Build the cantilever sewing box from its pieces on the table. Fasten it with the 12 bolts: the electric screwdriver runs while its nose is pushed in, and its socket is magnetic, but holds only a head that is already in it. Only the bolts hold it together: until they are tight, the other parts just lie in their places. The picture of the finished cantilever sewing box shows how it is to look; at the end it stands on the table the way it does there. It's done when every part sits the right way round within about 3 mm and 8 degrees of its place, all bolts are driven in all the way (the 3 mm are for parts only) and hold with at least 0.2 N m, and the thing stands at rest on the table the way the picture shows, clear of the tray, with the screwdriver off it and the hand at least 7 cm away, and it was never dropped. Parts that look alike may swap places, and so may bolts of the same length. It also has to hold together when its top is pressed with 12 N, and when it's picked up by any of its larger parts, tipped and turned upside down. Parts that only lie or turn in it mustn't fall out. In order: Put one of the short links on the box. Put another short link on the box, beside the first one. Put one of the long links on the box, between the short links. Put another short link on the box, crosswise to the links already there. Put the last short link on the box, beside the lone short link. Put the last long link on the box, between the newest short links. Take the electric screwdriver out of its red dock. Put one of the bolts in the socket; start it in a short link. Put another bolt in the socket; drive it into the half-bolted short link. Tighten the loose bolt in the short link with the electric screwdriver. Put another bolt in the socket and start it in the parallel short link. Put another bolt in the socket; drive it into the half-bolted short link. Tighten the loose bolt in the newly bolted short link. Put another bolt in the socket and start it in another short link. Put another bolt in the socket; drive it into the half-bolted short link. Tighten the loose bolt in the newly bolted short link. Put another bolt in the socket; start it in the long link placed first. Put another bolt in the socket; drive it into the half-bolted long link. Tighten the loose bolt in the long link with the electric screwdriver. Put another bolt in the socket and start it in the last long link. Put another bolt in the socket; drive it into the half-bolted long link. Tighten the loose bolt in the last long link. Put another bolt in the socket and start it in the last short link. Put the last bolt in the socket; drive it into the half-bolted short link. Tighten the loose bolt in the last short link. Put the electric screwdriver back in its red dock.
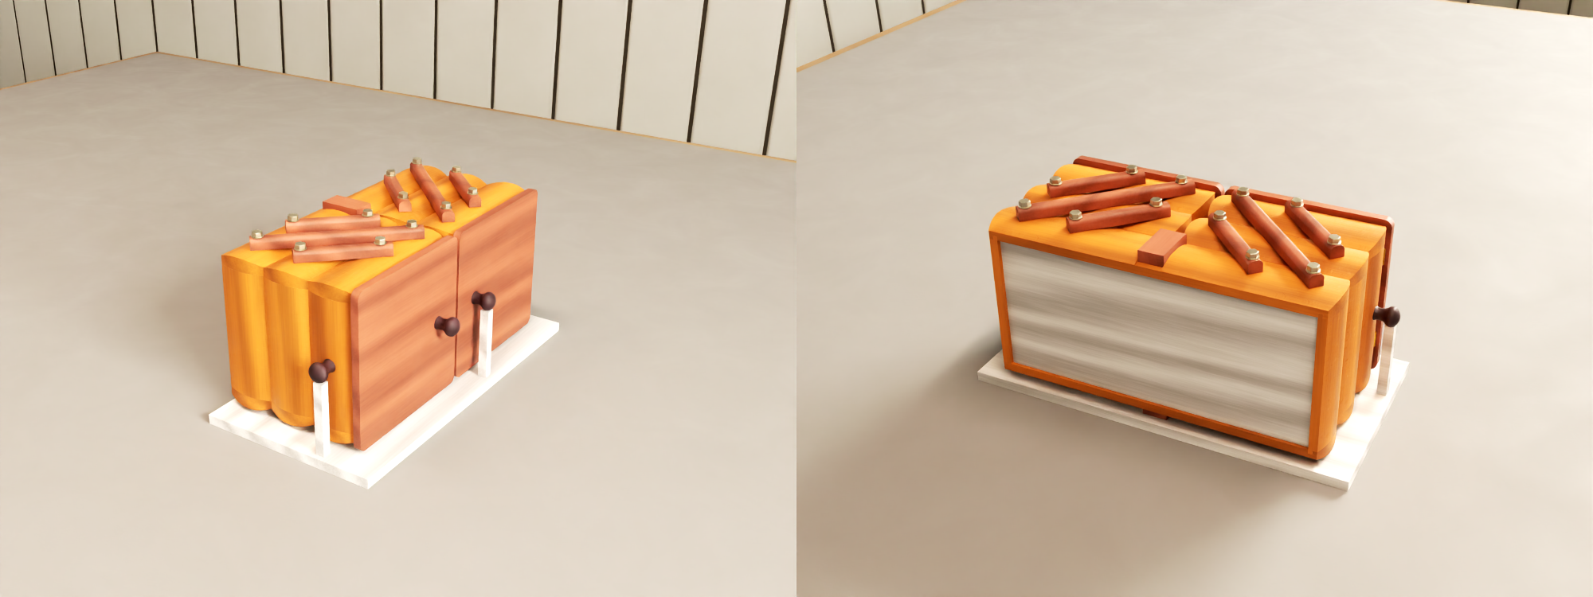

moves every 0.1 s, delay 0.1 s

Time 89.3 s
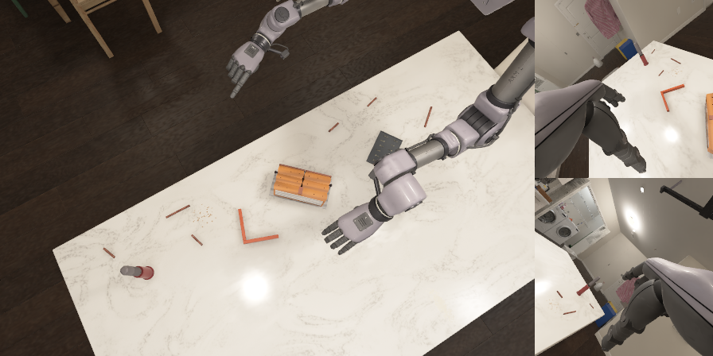C573 R479753400450573453476436427072t515488623i526605625m505544575r489540566l473537560e577716476 L556747289499600500586500551096t515512623i526395624m505394625r484394622l460398603e639714349

R526497536514495480500
R520495536514501480500
R516493536513506482500
R514490535512510483500
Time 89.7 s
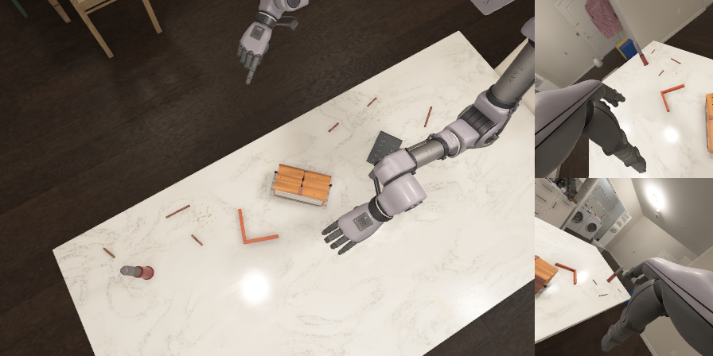C573 R491752418477592469462463415072t515488623i526605625m505544575r489540566l473537560e582714490 L556747289499600500586500551096t515512623i526395624m505394625r484394622l460398603e639714349

R512488535512513484500
R509487532511515486500
R507486531510517488500
R506485528508517491500
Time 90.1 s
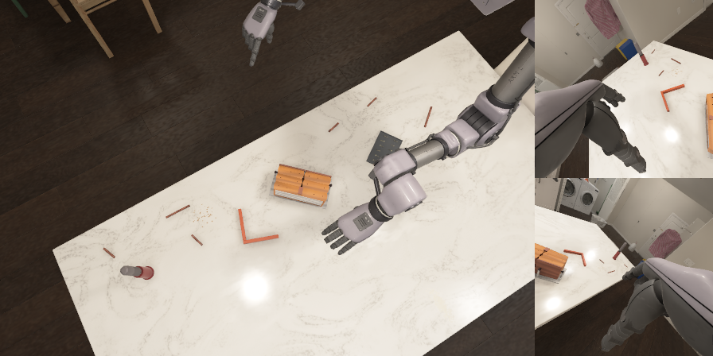C573 R496747431491599486442483420072t515488623i526605625m505544575r489540566l473537560e584712496 L556747289499600500586500551096t515512623i526395624m505394625r484394622l460398603e640714349

R505485526507517493500
R504485524506516495500
R503486521505515496500
R502488517504513497500
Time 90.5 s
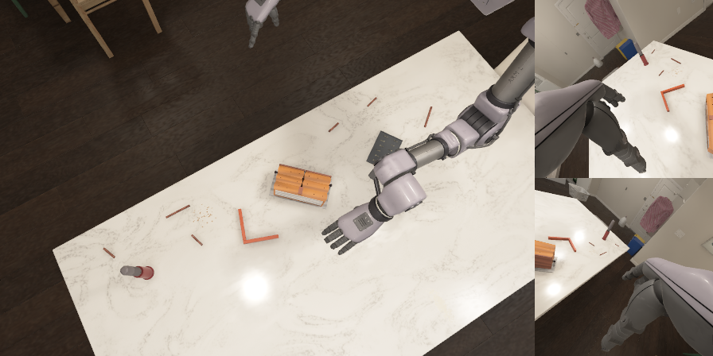C573 R499741444499600497422497437072t515488623i526605625m505544575r489540566l473537560e585710503 L556747289499600500586500551096t515512623i526395624m505394625r484394622l460398603e640714349

R501489513503512498500
R501492510502509499500
R501495507501506499500
R501497504501503500500
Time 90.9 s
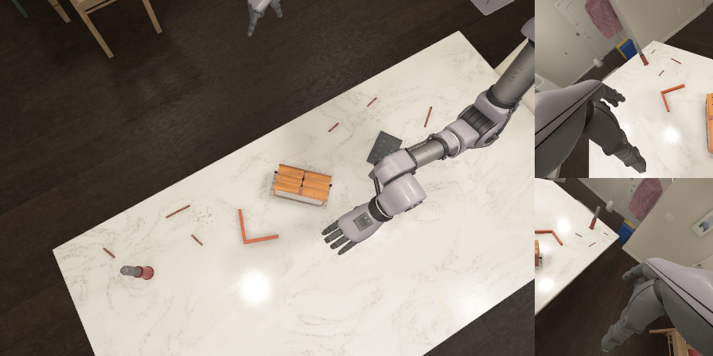C573 R499737448500600500414500448072t515488623i526605625m505544575r489540566l473537560e585709504 L556747289499600500586500551096t515512623i526395624m505394625r484394622l460398603e639714349

hold
hold
hold
hold
hold
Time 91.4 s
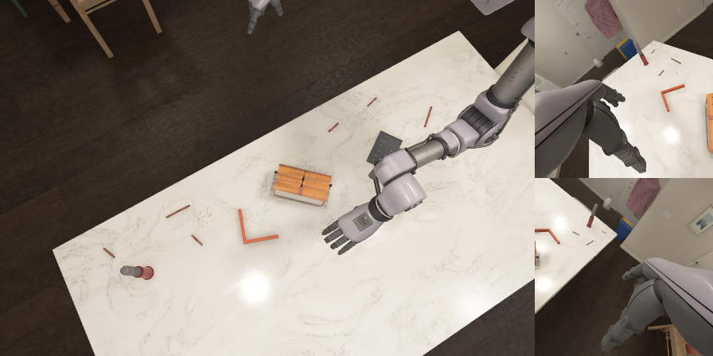C573 R500737449500600500414500450072t515488623i526605625m505544575r489540566l473537560e586709504 L556747289499600500586500551096t515512623i526395624m505394625r484394622l460398603e639714349

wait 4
Lm500513500r500505501
Lm500539491r502528499l503515506
Lm500556468r505559477l510546501
Li500501500m500545454r504558451l513562476
Lm500522461r502533448l508545453
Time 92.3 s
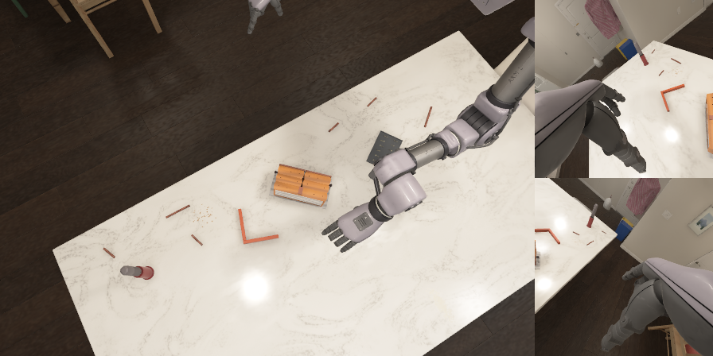C573 R500737449500600500414500450072t515488623i526605625m505544575r489540566l473537560e586709504 L556747289499600500586500551082t515512623i526395624m505435614r487427618l465418610e639714349

hold
Li500499500r500501492
Lm500500498r500500497l500500495
Ll500499496
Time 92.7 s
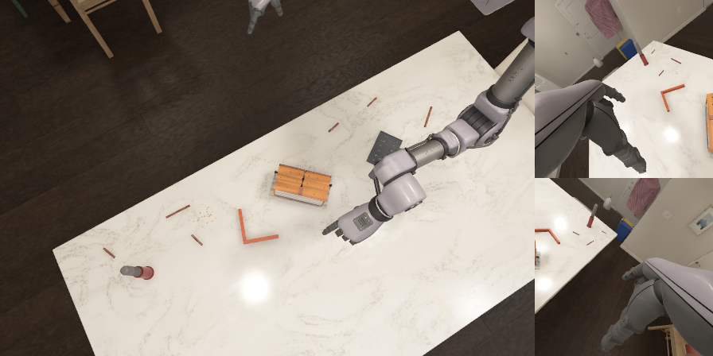C573 R500737449500600500414500450072t515488623i526605625m505544575r489540566l473537560e586709504 L556747289499600500586500551071t515512623i526395624m505456575r489461568l473463563e639714349

Lr500499498
hold
hold
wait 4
R500502500 L500502500
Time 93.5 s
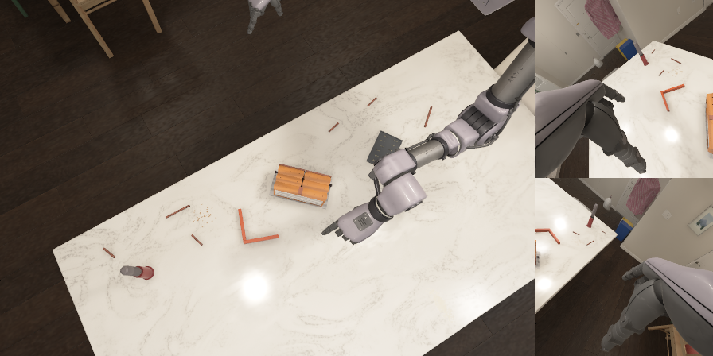C573 R500737449500600500414500450072t515488623i526605625m505544575r489540566l473537560e586709504 L556747289500600500586500551072t515512623i526395625m505456575r489460566l473462559e639714349

R500507500e499506501 L500507500e500506500
R500514500e499514501 L500514500e500514500
R500520500e498521501 L500520500e500522500
R500524500e499526501 L500524500e500526500
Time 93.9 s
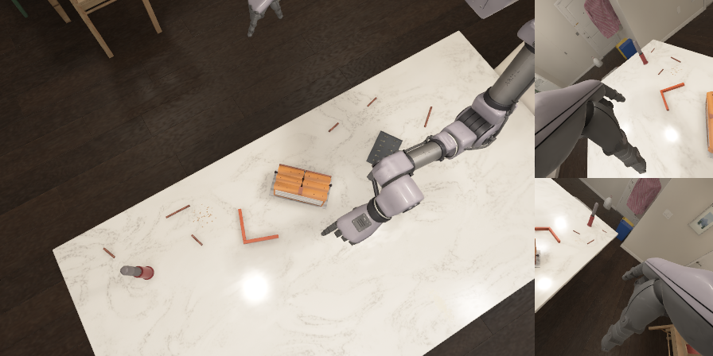C573 R499742449500600500414500450072t515488623i526605625m505544575r489540566l473537560e586714504 L556752289500600500586500551072t515512623i526395625m505456575r489460566l473462559e639719349

R500530500e499530501 L500530500e500531500
R500533500e499535501 L500534500e500535500
R500535500e498539502 L500535500e500540499
R500535500e496543504 L500535500e500544498
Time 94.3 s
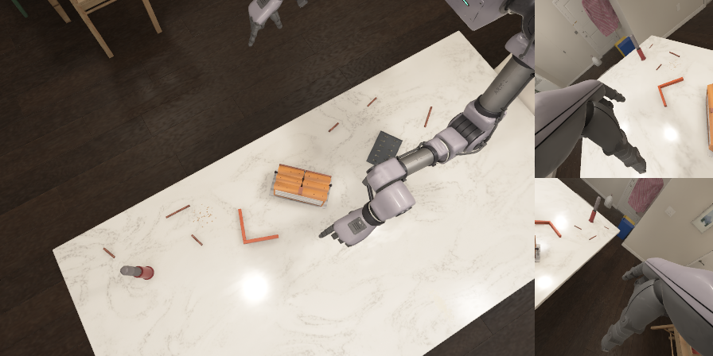C573 R499755449501600500414501450072t515488623i526605625m505544575r489540566l473537560e587725503 L555766289499600500586500551072t515512623i526395625m505456575r489460566l473462559e639729350

R501535500e495547505 L501534500e500548497
R501532500e494548506 L500531500e500550496
R501527500e492548508 L500527500e500550495
R501523500e491546509 L500523500e500548495
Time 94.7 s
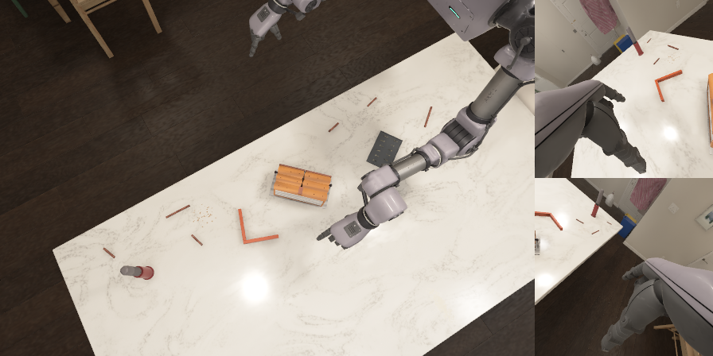C573 R499769449501600500414501449072t515488623i526605625m505544575r489540566l473537560e588735502 L556779289500600500586500551072t515512623i526395625m505456575r489460566l473462559e640739351

R501516500e491540509 L500516500e500542494
R501509500e491532509 L500509500e500534494
R500503500e492523507 Le499524495
hold
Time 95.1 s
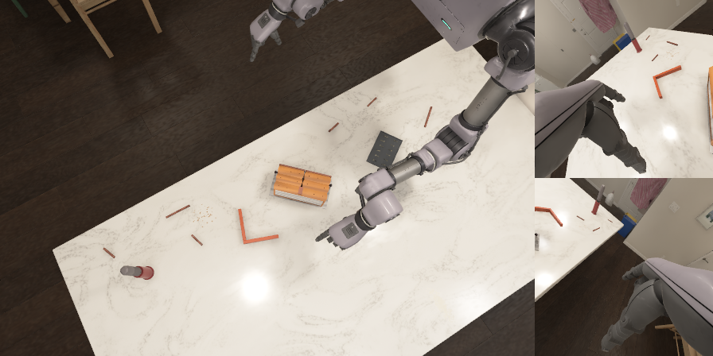C573 R500773449500600500414500450072t515488623i526605625m505544575r489540566l473537560e586744504 L556784289499600500586500551072t515512623i526395625m505456575r489460566l473462559e640749350

hold
hold
hold
hold
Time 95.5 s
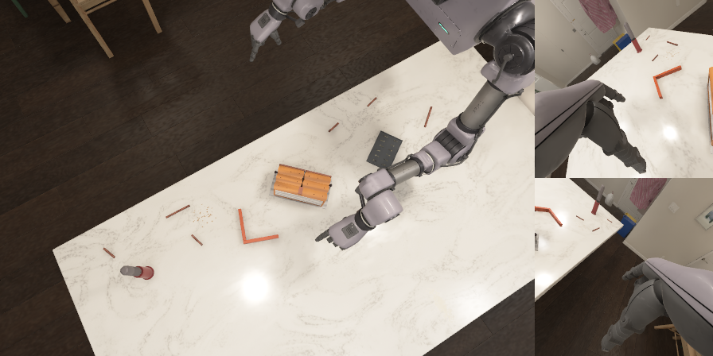C573 R499773449500600500414500450072t515488623i526605625m505544575r489540566l473537560e586745504 L556783289500600500586500551072t515512623i526395625m505456575r489460566l473462559e639750349

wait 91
Rt500501500i500498500 L500501500t500499500i500502500
Rt500506502i500493502m500500499r500500499l500501499 L501504500500498500500t500494502i499507502m500500499r500500499l500500499
Rt500519504i499483504m500500497r500500497l500500498 L502508500500496500500t500481504i499517504m500500497r500500497l500500498
Rt500503501i500497501m500500499r500500501l500501500 L503512500500494500500t500496501i500503501m500501500r500500501l500501500
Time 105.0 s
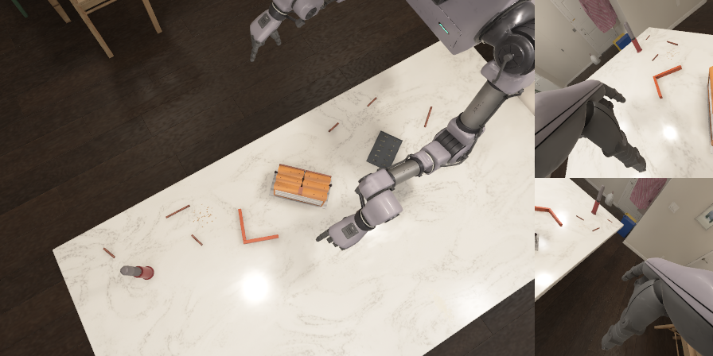C573 R499773449500600500414500450068t515490623i526602625m505544574r489540566l473537560e586745504 L556784289500600500586500552068t515510623i526398625m505456574r489460566l473462559e640750350

Rt500501499i500500499m500500501r500500501l500500501 L505515500500492500500t500499499i500500499m500500501r500500501l500500501
R501500499t500497498l500500501 L507519499500490500500t500503498
Rt500504499i500498499 L507521499500490500500t500498499i500502499
R500500499 L506521498500490500500t500496500
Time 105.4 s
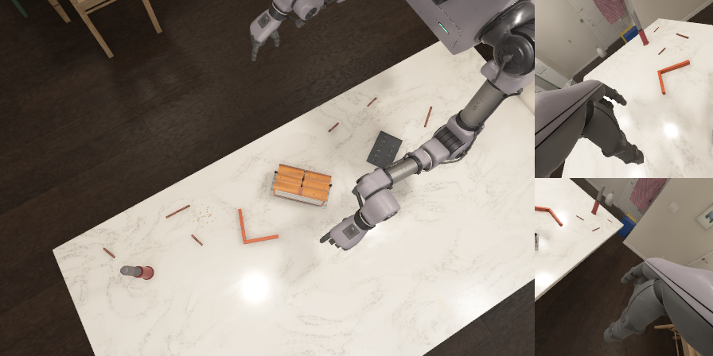C573 R500773449500600500414500450058t515497625i525597626m505544574r489540566l473538560e586745504 L558790289500600500579500561058t515503625i525403626m505456574r489460566l473462559e640751353

Rt500506500i500494500 L506520498499490500500t500493499i499506500
Rt500505498i499492496 L506520499499489500500i499508496
R500501501t500507494i499490492 L506520499500489500500t500493495i499510492
Rt500508490i499490488 L506520498500490500500t500493491i499510488
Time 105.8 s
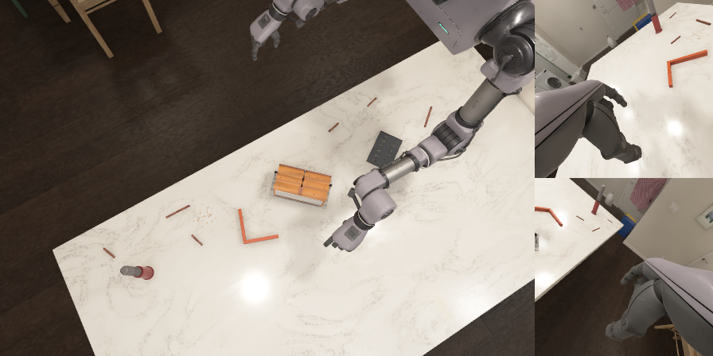C573 R500773448500600500414500450046t515504623i524587624m505544574r489540566l473538560e586745504 L561800288499600500568500574046t515496623i524413624m505456574r489460566l473462559e640752357

Rt500509486i500495492 L506520497500490500500t500491487i500505492
Rt500510489i500497493 L506519498500490500500t500490489i500503493
Rt500510494i500495495 L506519499499489500500t500490493i500505495
Rt500509498i499492496 L505519499499490500500t500491497i499508496
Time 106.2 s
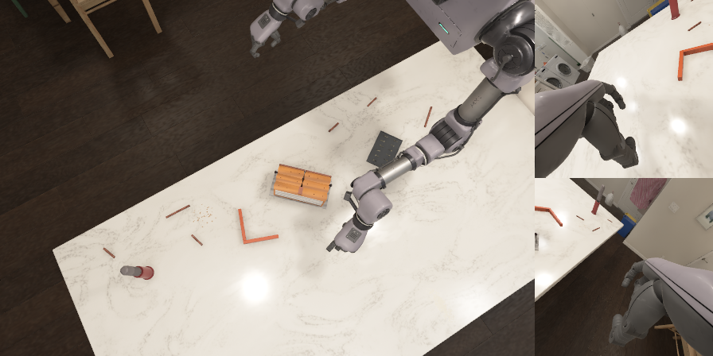C573 R500773449500600500414500450032t515515610i524579613m505544574r489540566l473538560e586745504 L563807287499600501558500582032t515485611i524421613m505456574r489460566l473462560e639752359

Rt500504500i499490499 L506521499500489500500t500493499i499510498
Rt500503500i499490500 L507522499500488500500i499510500
Rt500505500i500495500 L509526499500486500500t500495500i499505500
Rt500508500i500495500 L510530500500484500500t500494500i500505500
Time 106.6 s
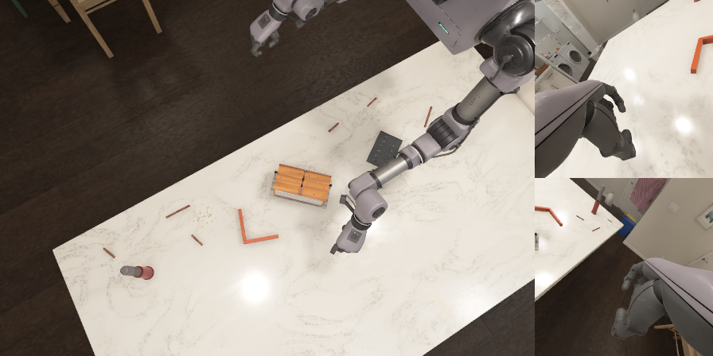C573 R500773449500600500414500450017t515523608i523567610m505544574r489540566l473538560e586745504 L566817286499600500542500591016t515475608i523433610m505456574r489460566l473462559e637752360

Rt500499500i500497499 L509527499500485500500t500503500i500502499
Rt500504498i499491496m500500498r500500498l500500498 L506521499499489500500t501497498i500509496m500500498r500500498l500500498
R500500500500499499500t502512495i499484492m500500497r500500497l500500497 L503513499499493500500t502488495i499515493m500500497r500500497
Rt502520491i498481489m500500497r500500497 L501506500t502480492i498519490m500500497r500500497l500500497
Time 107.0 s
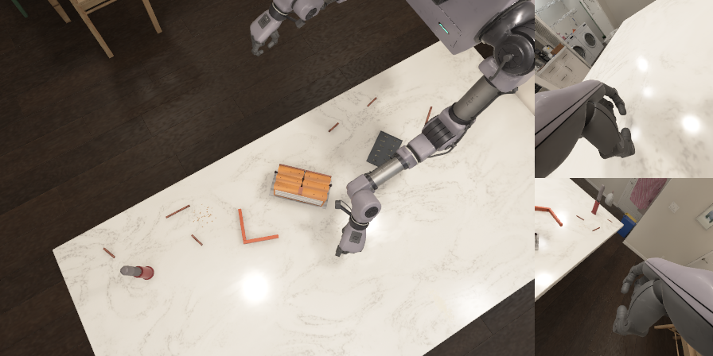C573 R500773449500600500414500450011t515527608i522562608m505544574r489540566l473538559e586745504 L569827286499600500525500597012t516474608i522437608m505456574r489460565l473462559e634752360

R500500500500500500500t502515494i499489495m500500497r500500497l500500498 L500501500500499500500i499512494m500500497r500500497
Rt499492504i501513507m500500503r500500503l500500503 L500500500t499508504i501488507m500500503r500500503l500500502
Rt499491505l500500503 Lt499509505
hold
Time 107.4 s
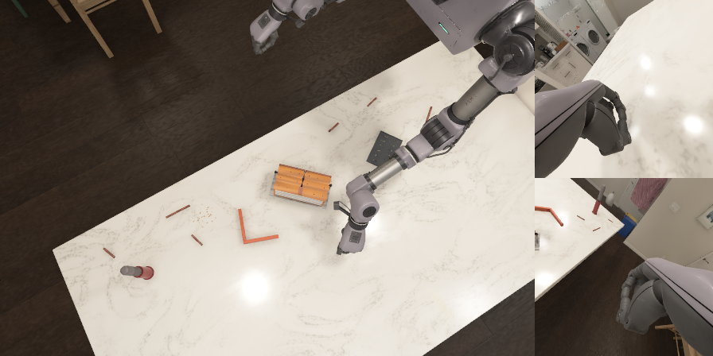C573 R500773449501600500414501449000t516537605i522555607m505543572r489540564l473537558e586745504 L569828286499600500522500598000t516463605i522445606m505456573r489460564l473462558e633751360

hold
hold
hold
B504500498
B512499492
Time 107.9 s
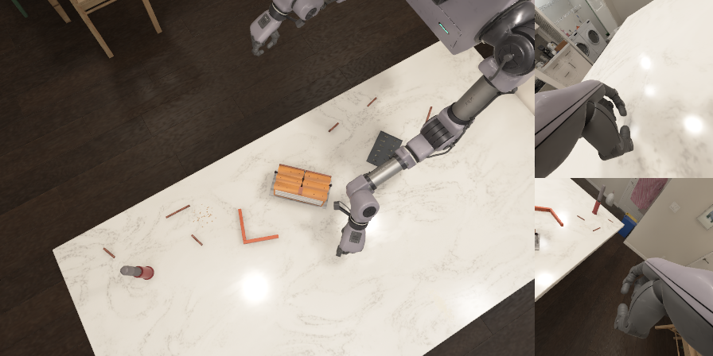C573 R500773449501600500414501449008t515530608i522563609m505544574r489540566l473538560e586745504 L569828286499600500522500598008t516470608i522438609m505456575r489460566l473462559e633751360

B524498485
B536498478
B546497473
B554496467
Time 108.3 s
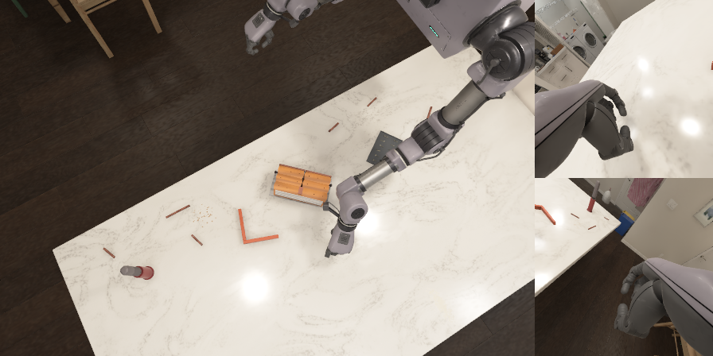C573 R491773450501600500411501453008t515530608i522563609m505544574r489540566l473538560e578745500 L553828284499600500527500596008t516470608i522438609m505456575r489460566l473462559e617751353

B561495463
B567494459
B569494458
B569494457
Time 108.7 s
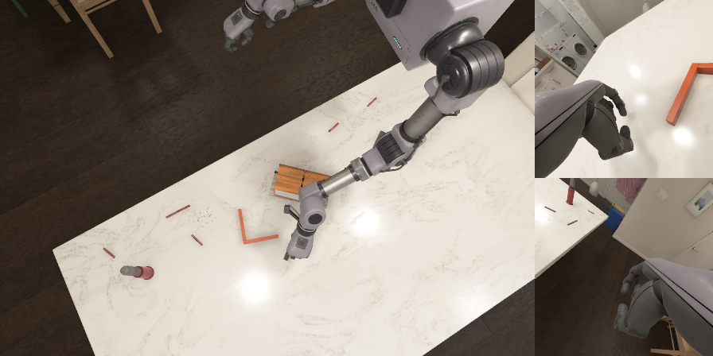C573 R474773452501600500408501462008t515530608i522563609m505544574r489540566l473538560e567745495 L519828281499600500536500593008t516470608i522438609m505456575r489460566l473462559e593751346

B566494459
B563494461
B558495465
B551496469
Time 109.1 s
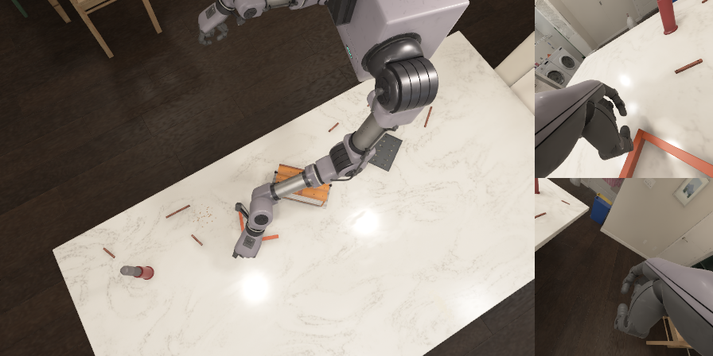C573 R452773459501600500404501473008t515530608i522563609m505544574r489540566l473538560e550745490 L477828283499600500547500588008t516470608i522438609m505456575r489460566l473462559e558751339

B541497475
B532498480
B519499488
B509499494
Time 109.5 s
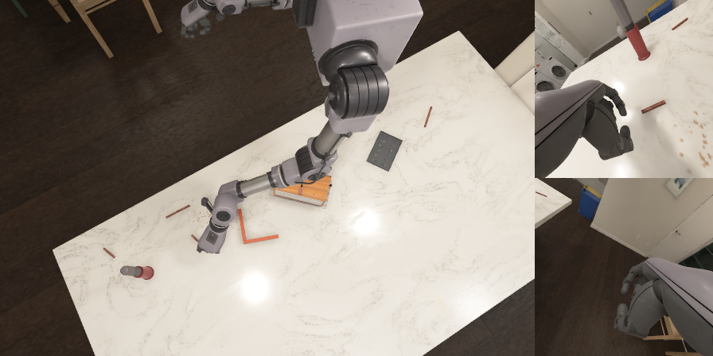C573 R438773464501600500402501481008t515530608i522563609m505544574r489540566l473538560e537745487 L448828288499600500554500584008t516470608i522438609m505456575r489460566l473462559e533751336

hold
hold
hold
hold
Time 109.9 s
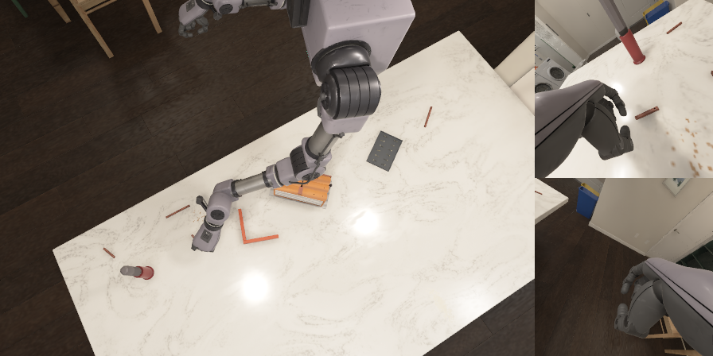C573 R437773465501600500402501482008t515530608i522563609m505544574r489540566l473538560e537745487 L447828288500600500554500584008t516470608i522438609m505456575r489460566l473462559e532751336

hold
hold
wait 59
L499502500
L495505500
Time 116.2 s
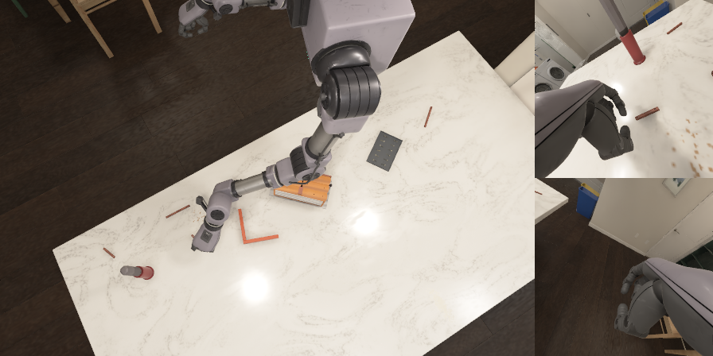C573 R437773465501600500402501482008t515530608i522563609m505544574r489540566l473538560e537745487 L447828288499600500554500584008t516470608i522438609m505456575r489460566l473462559e532751336

L490510500
L485515500500499500500
L484517500
L485516500500499500500
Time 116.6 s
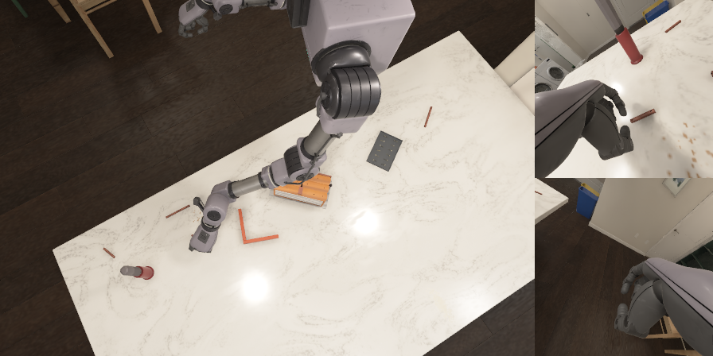C573 R437773465501600500402501482008t515530608i522563609m505544574r489540566l473538560e537745487 L443832288500600500554500584008t516470608i522438609m505456575r489460566l473462559e526750335

L490514500
L495513500
L499511500
L500508500
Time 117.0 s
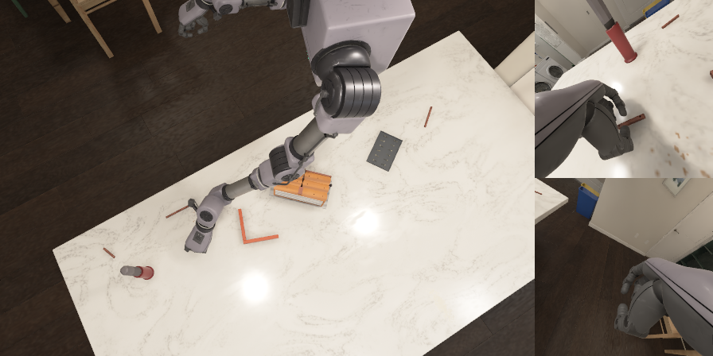C573 R437773465501600500402501482008t515530608i522563609m505544574r489540566l473538560e537745487 L438839288500600500553500585008t516470608i522438609m505456575r489460566l473462559e516747334

L500505500t500499500
L500503500t500496499i500503499m500500499r500500499
Lt501492498i500506498m500500497r500500497l500500498
Lt501489496i499509496
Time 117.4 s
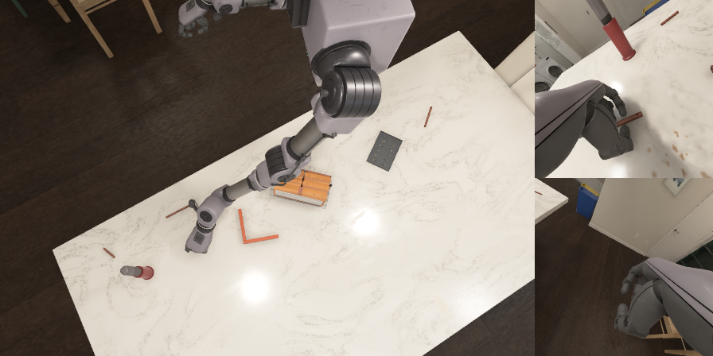C573 R437773465501600500402501482008t515530608i522563609m505544574r489540566l473538560e537745487 L438841288499600500553500585005t516468607i522439609m505456574r489460565l473462559e514746333

Lt501492497m500500497r500500497l500500497
Lt500496499i500503499m500500497r500500497
Lt501495498i500505498m500500497l500500498
Lt501489495i499511494m500500497r500500497l500500498
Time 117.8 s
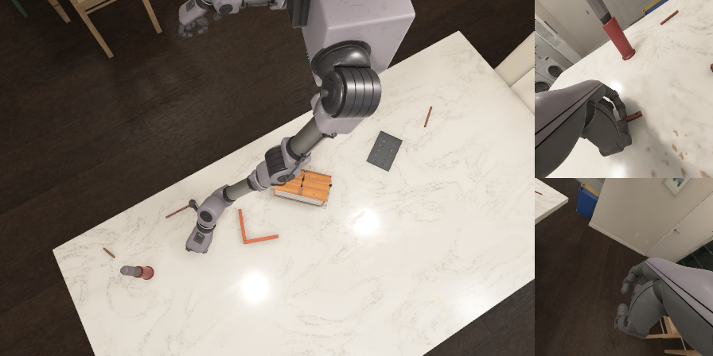C573 R437773465501600500402501482008t515530608i522563609m505544574r489540566l473538560e537745487 L438841288500600500553500585000t516462606i522444607m505456570r489460562l473462556e514746333

L500501501t502486493i499513492m500500497l500500498
Lt503484491i499515490m500500497r500499497l500499498
Lt503482490i499517489m500500497l500499498
Lm500500497r500499498l500499498
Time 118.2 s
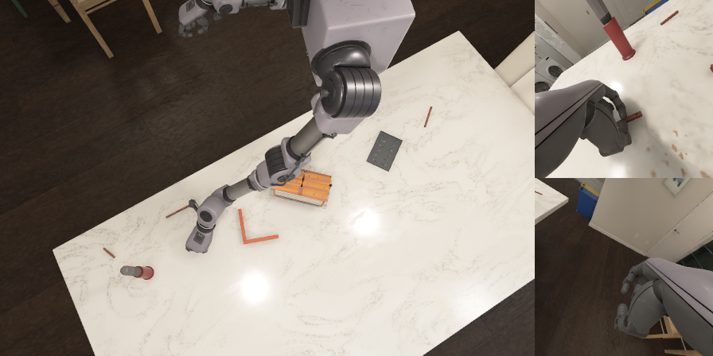C573 R437773465501600500402501482008t515530608i522563609m505544574r489540566l473538560e537745487 L438841288499600500553500585000t516462606i522444607m505456566r488459558l473461553e514746333

Lr500499498l500499498
Lt503481490m500499498r500499499
Lr500499499l500499499
hold
Lr500499500
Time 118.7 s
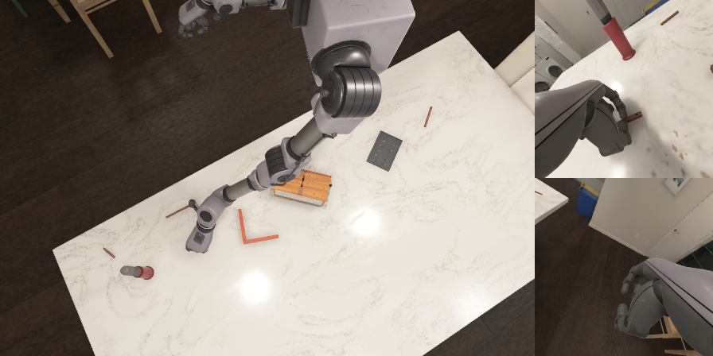C573 R437773465501600500402501482008t515530608i522563609m505544574r489540566l473538560e537745487 L438841288499600500553500585000t516462607i522444608m505455563r488457556l472460551e514746333

hold
Li499518488
hold
hold
Lt503481489
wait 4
Lt503482490i499516489
L500500501t503483490
L500496500
L500491499t503484491i499515490
L503484501500502500500
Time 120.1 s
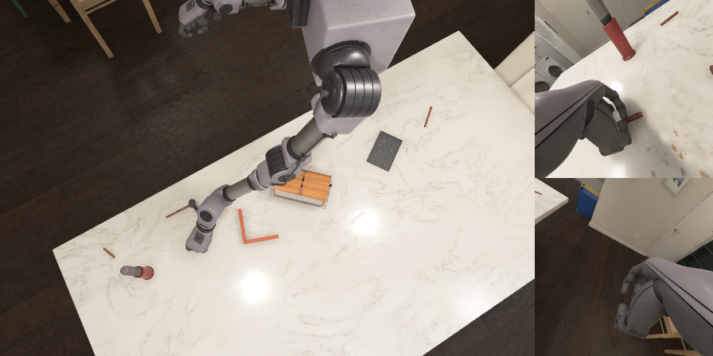C573 R437773465501600500402501482008t515530608i522563609m505544574r489540566l473538560e537745487 L438840288499600501553500585000t516462607i522444609m505455563r488457556l472460551e516747334

L508479505500505500500
L516476512500510500500
L524475517500516500500
L531475521500520500500t503485491
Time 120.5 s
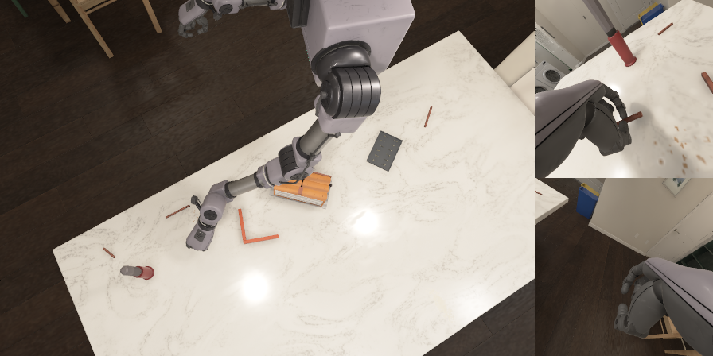C573 R437773465501600500402501482008t515530608i522563609m505544574r489540566l473538560e537745487 L443831291499600501561500579000t516461607i522444609m505455563r488457556l472460551e532752337

L533476524500522500500
L535479525500523500500
L535482524500524500500
L535484524500524500500
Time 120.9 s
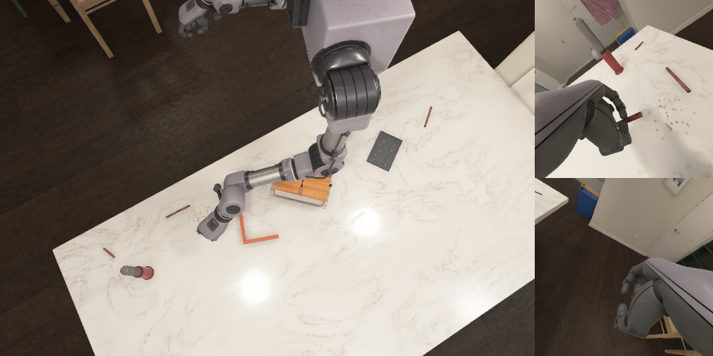C573 R437773465501600500402501482008t515530608i522563609m505544574r489540566l473538560e537745488 L455822300499600500580501560000t516461607i522444609m505455563r488457556l472460551e549753341

L532483525500523500500
L532484526501523499500
L534486525501523499500
L535488523501523500500
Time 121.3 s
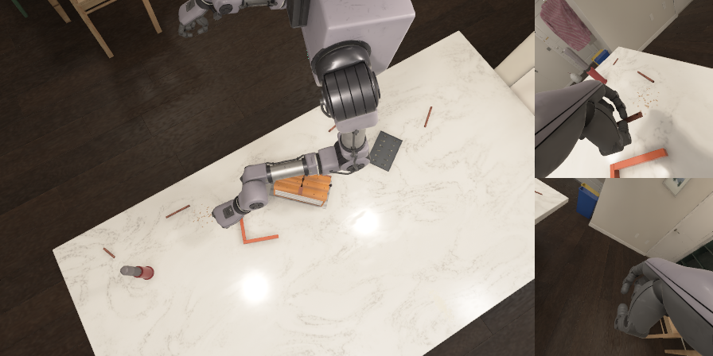C573 R437773465501600500402501482008t515530608i522563609m505544574r489540566l473538560e537745487 L469815310499600500595501530000t516461607i522444609m505455563r488457556l472460551e567750343

L535490522501523500500
L534490523501524500500
L534490524500523500500
L535491524501523500500
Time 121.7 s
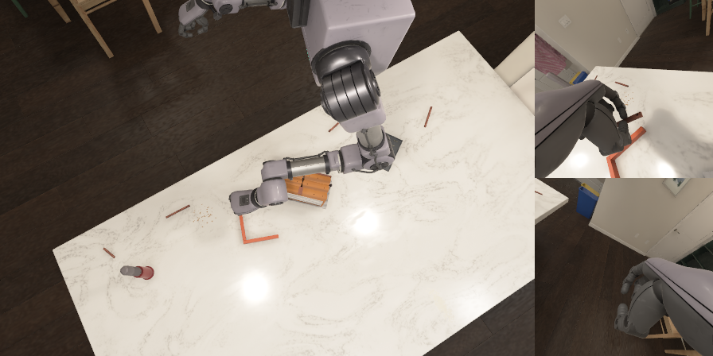C573 R437773465501600500402501482008t515530608i522563609m505544574r489540566l473538560e537745487 L485809321499600500600501493000t516461607i522444609m505455563r488457556l472460551e586743342

L536493523501523499500
L535495522501523499500
L535495523501523499500
L534496523501523500500
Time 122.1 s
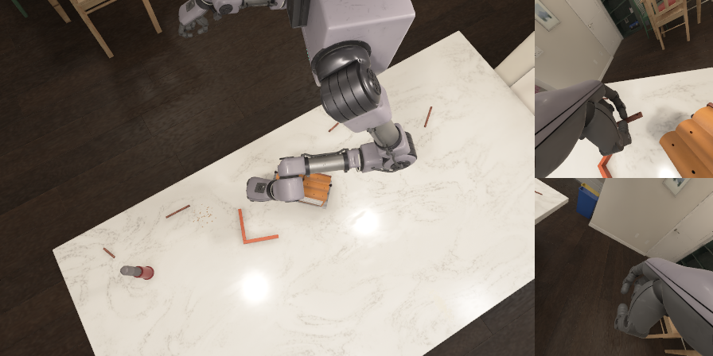C573 R437773465501600500402501482008t515530608i522563609m505544574r489540566l473538560e537745487 L498806330499600500594501465000t516461607i522444609m505455563r488457556l472460551e595737340

L532497524501524500500
L529500523501522499500
L528503522500520499500
L524507517500516499500
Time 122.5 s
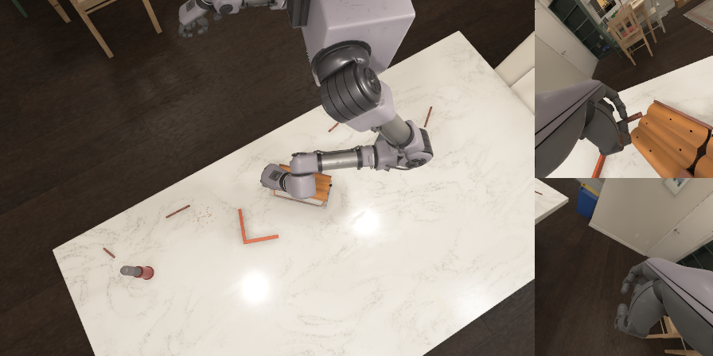C573 R437773465501600500402501482008t515530608i522563609m505544574r489540566l473538560e537745487 L512805341499600500575500434000t516461607i522444609m505455563r488457556l472460551e604731342

L517510511501511499500
L508511506501506500500
L502509502
L500506501
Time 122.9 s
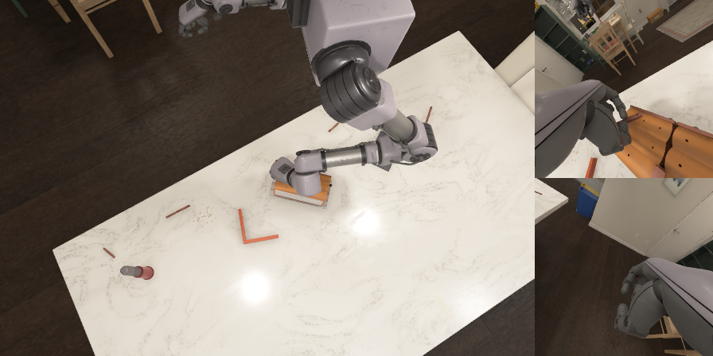C573 R437773465501600500402501482008t515530608i522563609m505544574r489540566l473538560e537745487 L519808345499600500565501424000t516461607i522444609m505455563r488457556l472460551e604730343

L500502500500500499500
hold
hold
hold
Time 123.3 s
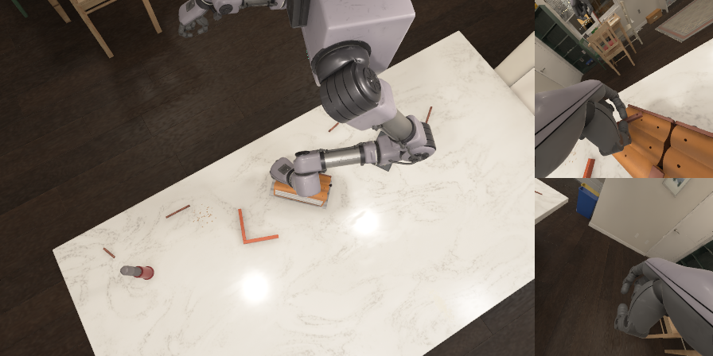C573 R437773465501600500402501482008t515530608i522563609m505544574r489540566l473538560e537745487 L519810345500600500565500424000t516461607i522444609m505455563r488457556l472460551e604731344

hold
hold
hold
hold
hold
hold
hold
hold
hold
hold
hold
hold
hold
Li499515489
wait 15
Lt503485492
hold
hold
hold
hold
hold
